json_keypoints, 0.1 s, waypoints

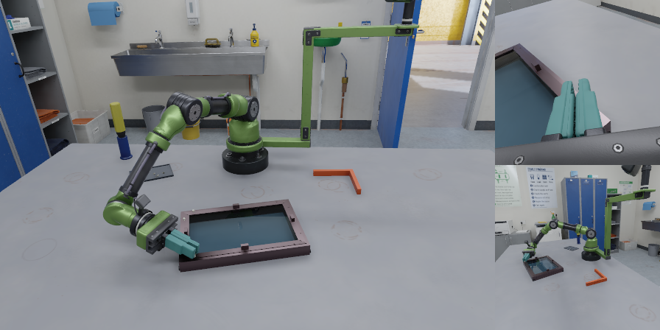R 540 -46 51, 30 92 -24, 95 -31 0, 6. Camera 1145 189 581, -88 -14 -45, -14 99 -4
{"arm": {"points": [504.2, -156.7, 80.6, 527.6, -41.9, 51.4, 552.4, -49.9, 51.5]}}

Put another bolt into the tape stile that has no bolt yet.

{"arm": {"points": [504.1, -156.5, 80.6, 530.4, -42.8, 50.9, 549.5, -49.0, 51.0]}}
